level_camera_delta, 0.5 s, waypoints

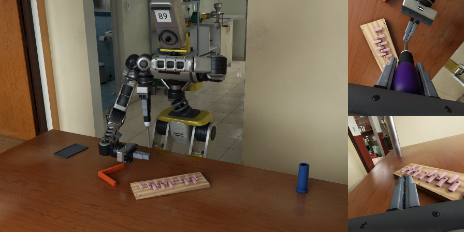R -132 739 1594, 93 5 -37, -37 0 -93, 2. L -124 531 1590, 0 100 0, 20 0 98, 34. Base. Camera 829, -1 33 94, 100 2 0

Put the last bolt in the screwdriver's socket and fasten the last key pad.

R500500500500500500502 L498531501500500500490 B500500500
